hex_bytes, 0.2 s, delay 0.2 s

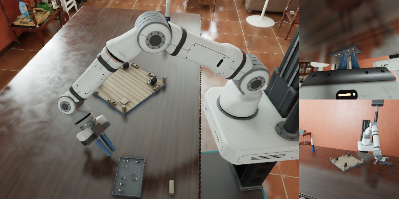R -143 722 500, 58 72 -39, 56 0 83, 13. Base. Camera 776, 0 68 73, 100 0 0

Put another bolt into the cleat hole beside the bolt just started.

78D6DF8A46D871A71CE25800800800
